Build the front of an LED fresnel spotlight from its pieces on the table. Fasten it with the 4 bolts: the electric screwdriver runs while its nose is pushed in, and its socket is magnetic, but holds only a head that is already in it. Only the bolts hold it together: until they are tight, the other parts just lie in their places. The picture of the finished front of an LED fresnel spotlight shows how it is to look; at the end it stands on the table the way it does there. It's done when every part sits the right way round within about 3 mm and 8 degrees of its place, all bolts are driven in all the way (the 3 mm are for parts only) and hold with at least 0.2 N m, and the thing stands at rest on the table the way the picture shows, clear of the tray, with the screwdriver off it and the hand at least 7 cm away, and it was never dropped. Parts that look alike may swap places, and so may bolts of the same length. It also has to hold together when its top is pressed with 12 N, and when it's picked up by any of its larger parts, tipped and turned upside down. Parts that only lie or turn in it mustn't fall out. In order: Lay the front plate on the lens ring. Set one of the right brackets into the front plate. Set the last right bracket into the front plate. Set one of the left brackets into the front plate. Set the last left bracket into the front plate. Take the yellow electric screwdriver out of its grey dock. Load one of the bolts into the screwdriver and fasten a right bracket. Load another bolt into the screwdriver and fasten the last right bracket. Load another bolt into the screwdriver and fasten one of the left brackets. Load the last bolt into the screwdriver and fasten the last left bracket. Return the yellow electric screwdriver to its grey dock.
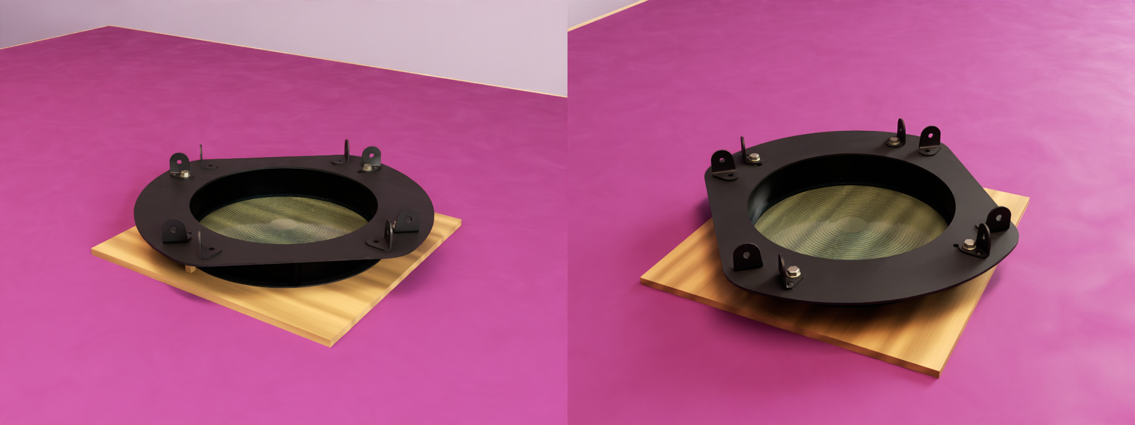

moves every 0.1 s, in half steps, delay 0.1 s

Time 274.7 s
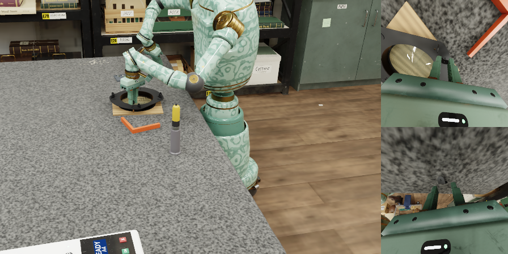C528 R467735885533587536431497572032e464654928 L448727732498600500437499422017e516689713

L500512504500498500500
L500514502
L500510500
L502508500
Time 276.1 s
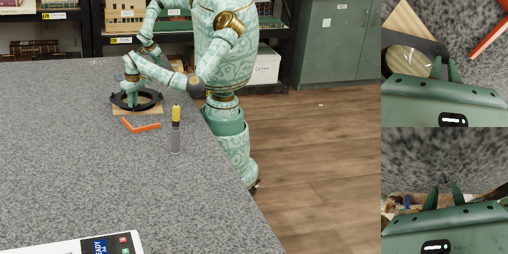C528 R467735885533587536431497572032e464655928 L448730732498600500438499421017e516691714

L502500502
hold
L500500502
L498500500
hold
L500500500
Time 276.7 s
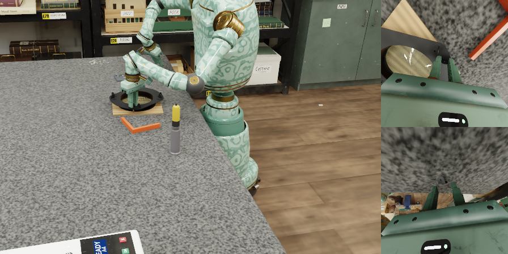C528 R467735885533587536431497572032e464654928 L448730732498600500438499421017e516691714

hold
hold
hold
hold
L500500500
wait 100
L500500500500500500515
L500500500500500500507
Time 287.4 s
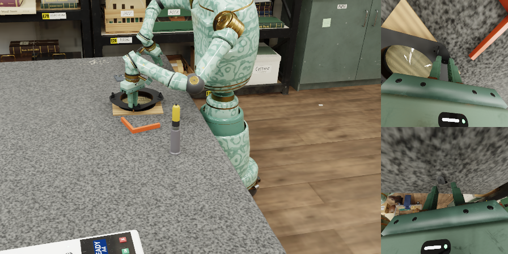C528 R467735885533587536431497572032e464654928 L448730732498600500438499421017e516691714

hold
hold
L500496500
L500488498
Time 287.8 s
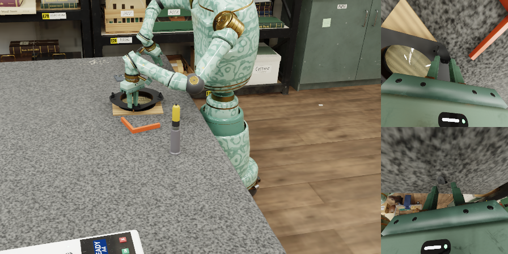C528 R467735885533587536431497572032e464655928 L448731732499600500438499421024e516691714

L500480498
L502474500e496492496
L502470500
L502458500
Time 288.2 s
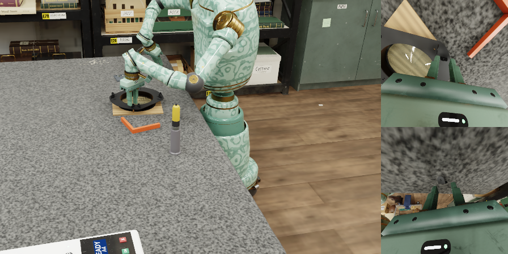C528 R467735885533587536431497572032e464654928 L448727732498600500438499421024e516690713

L502454500
L502462500
L504476500
L502488502
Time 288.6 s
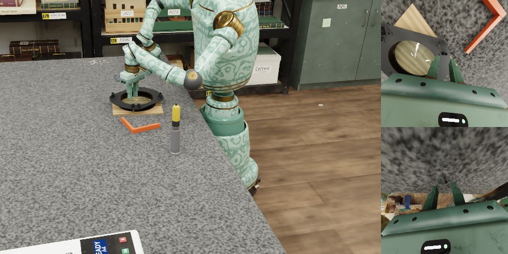C528 R467735885533587536431497572032e464654928 L448719732498600500438499421024e514685710

hold
L500498500
hold
hold
hold
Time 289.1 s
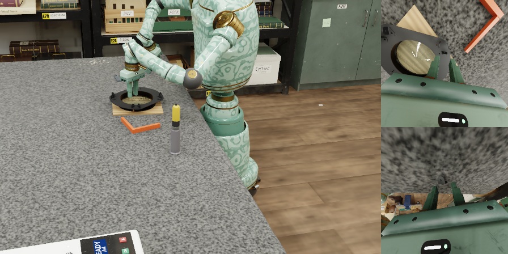C528 R467735885533587536431497572032e464654928 L448717732499600500438499421024e514683709

hold
R504502502498506498500
R508508502498512496500
R508512504498510496500
R508514506
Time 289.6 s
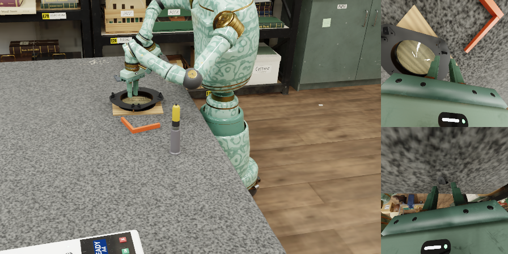C528 R468736885537587533435499576032e465655929 L448717732499600500438499421024e514683709

R506510506
R506508502
R504504500
hold
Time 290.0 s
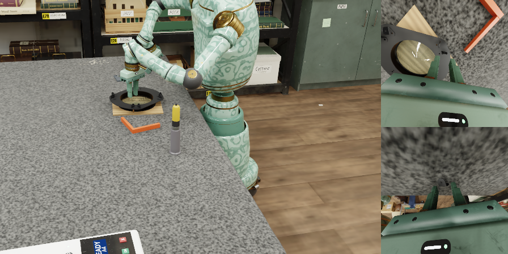C528 R469738886537587532435500576032e465656929 L448717732499600500438499421024e514683709

R502500500500500500493
hold
R500500502500500500493
hold
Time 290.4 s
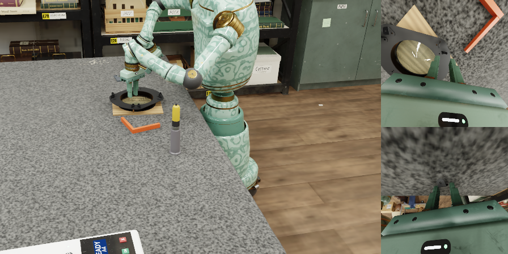C528 R469738886538587532435500576022e465656929 L448717732499600500438499421024e514683709

R500498500500500500493
hold
hold
R500500500500500500504
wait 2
R502498500
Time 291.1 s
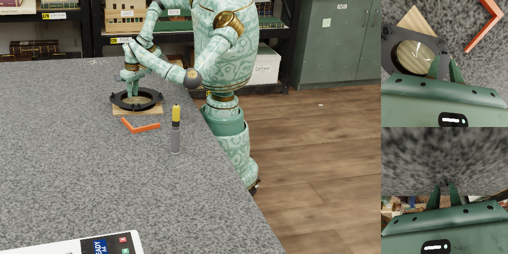C528 R469738886538587532435500576022e465656929 L448717732499600500438499421024e514683709

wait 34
L502498502502498500505
R502490500 L501494512506488500500
R502476500 L497488526510472499500
R498458496496500498500 L496484540516456497497
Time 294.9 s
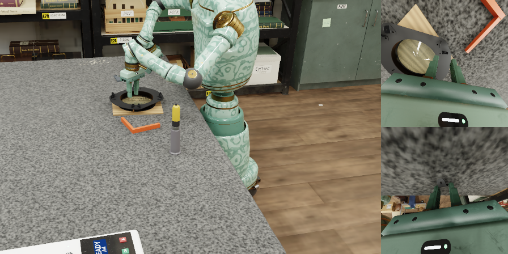C528 R469737886537587532435500576022e466655930 L448717734499600503443502418029e513682709

R495446486492496496500 L497482552520444495500
R486448463480490493500 L497480558522440493500
R475456435463482490500 L499478560524438491500e490496505
R466464416451476488500 L497478562523440489500
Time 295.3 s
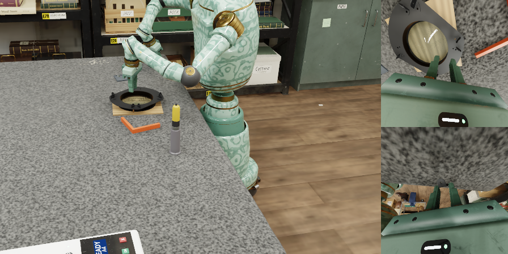C528 R468728882538588527433507574022e466651931 L447713743499599514475513404026e511680709

R465468410447476491500 L495478562523440487500
R463468406446474493500 L495478562523440485500
R465468406446474497500 L497480560525440481500
R465468406446476501500 L497478560525442479500
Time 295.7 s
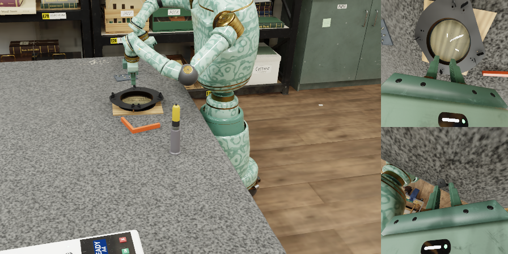C528 R459720861543590498422538549022e462652926 L446708758498595532526531409026e508679710

R463468404446476503500 L497476562525442477500
R461468406446476507500 L497476560523446473500
R459466408444476509500 L495476560525446471500
R459466410445478513500e489520477 L495476560524446469500e489504517
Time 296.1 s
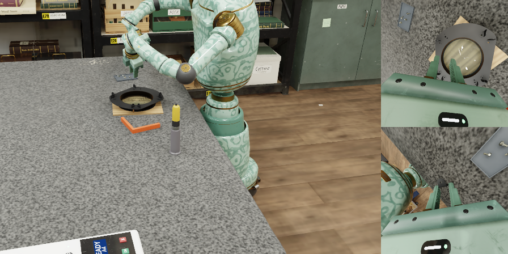C528 R452714844544587475415549521022e459655922 L445704770498589545561537430026e506678711

R459466410445480517500 L497476560522448467500
R463466410447480519500 L497476558522450465500
R465468410447482521500 L497474558524450463500
R476480419457488518500 L497474558524452463500
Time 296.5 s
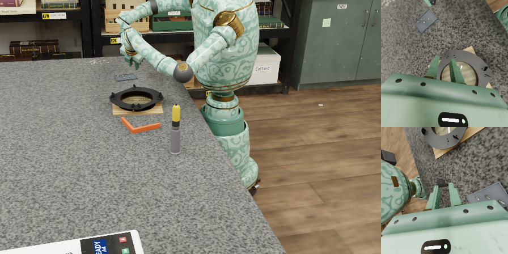C528 R444706825541576450410541488022e456660916 L443699782499581559590527465026e504678715

R489496434471492514500 L499476558522456461500
R500510452482496509500 L499486560520462465500
R506516470 L499500560517472473500
R507512486 L498514548509484484500
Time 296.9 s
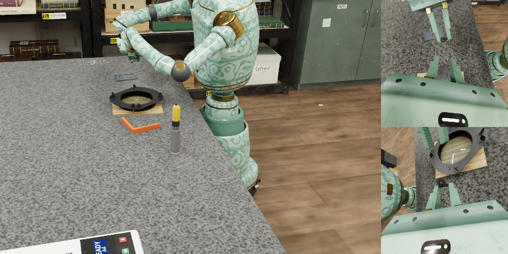C528 R441704810539567437408528473022e455667909 L442695795498571571600503499026e501679718

L500518534
L499514518
hold
hold
